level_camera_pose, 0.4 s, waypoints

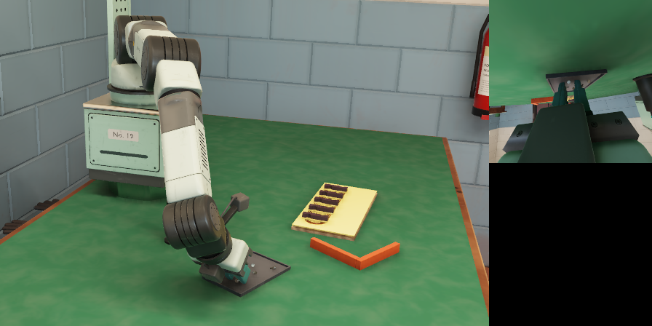R 8 529 993, 33 71 63, -89 0 46, 17. Camera 552, 1 31 95, 100 -4 0
R502632498533571563411500546017

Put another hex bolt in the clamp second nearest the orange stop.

R502632498532571563411500546007
